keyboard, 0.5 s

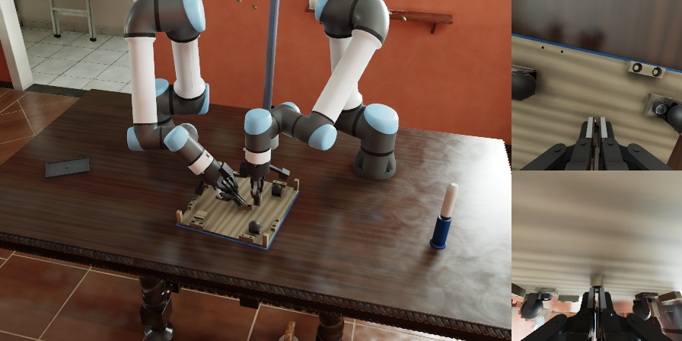R -51 1027 1356, 68 72 -16, 22 1 98, 4. L 11 1009 1338, 0 100 0, -16 0 -99, 6. Camera 1075, 0 56 83, 100 -1 0

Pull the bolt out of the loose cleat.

R> r5 L> x6
